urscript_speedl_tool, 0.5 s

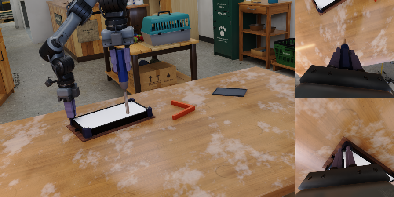R -368 522 1312, -1 100 0, 21 0 98, 12. L -109 277 1058, 0 100 -1, 100 0 -4, 30. Base. Camera 583, -3 35 94, 100 10 0

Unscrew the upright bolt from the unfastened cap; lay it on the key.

speedl(in_tool([0.001, 0.000, 0.001, 0.00, 0.00, 0.00]), a=5) # right
rq_move(231) # right
speedl(in_tool([0.000, 0.000, 0.000, 0.00, 0.00, 0.00]), a=5) # left
rq_move(255) # left
set_base([0.000, 0.000, 0.000])
